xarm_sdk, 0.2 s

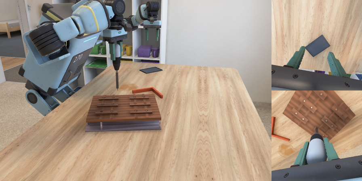R 435 -288 1035, 0 0 -100, -34 -94 0, 36. L 477 328 1011, 0 -2 -100, -100 8 0, 60. Base. Camera 779 -1251 1286, -24 89 -38, 97 25 -1
right.set_servo_cartesian([434.6, -288.0, 1035.1, -179.9, 0.0, -19.7])
right.set_gripper_position(278)
left.set_servo_cartesian([477.0, 327.8, 1010.9, -179.9, -1.1, -94.6])
left.set_gripper_position(460)
base.move(0.0, 0.0, 0.0)

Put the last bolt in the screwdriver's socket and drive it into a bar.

right.set_servo_cartesian([426.3, -337.8, 1028.1, -180.2, 0.1, -19.8])
right.set_gripper_position(4)
left.set_servo_cartesian([477.1, 329.8, 1011.1, -180.3, 0.0, -94.8])
base.move(-0.1, -0.1, 0.0)
